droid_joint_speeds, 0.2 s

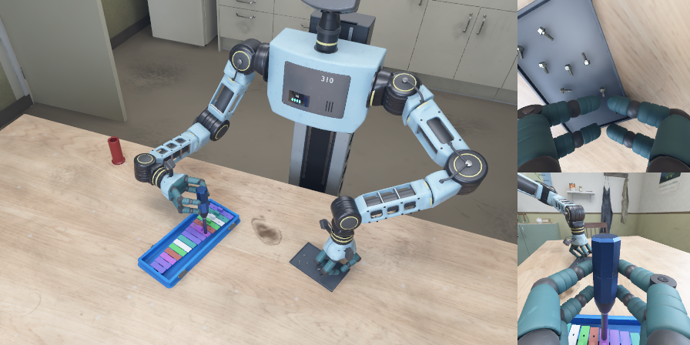R joints 9 21 9 85 106 -91 6, 473 -184 150, 17 98 -6, 99 -17 1, 22, tips 19 -18 129, 19 21 131, -19 21 131, -19 -18 130. L joints 67 53 -95 109 -115 75 -158, 421 215 9, 4 5 -100, -78 63 0, 6, tips 19 11 109, 19 -11 109, -19 -11 109, -19 11 109. Torso joints 673. Base. Camera 1144 276 987, -68 -29 -67, -42 91 3

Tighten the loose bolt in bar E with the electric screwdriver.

[0.00, 0.00, 0.00, 0.00, 0.00, 0.00, 0.00, 0.93, 0.000, 0.000, 0.000, 0.000, 0.000, 0.000, 0.000, 0.000, 0.000, 0.000, 0.000, 0.000, 0.00, 0.00, 0.00, 0.00, 0.00, 0.00, 0.00, 0.95, 0.000, 0.000, 0.000, 0.000, 0.000, 0.000, 0.000, 0.000, 0.000, 0.000, 0.000, 0.000, 0.000, 0.000, 0.000, 0.00]
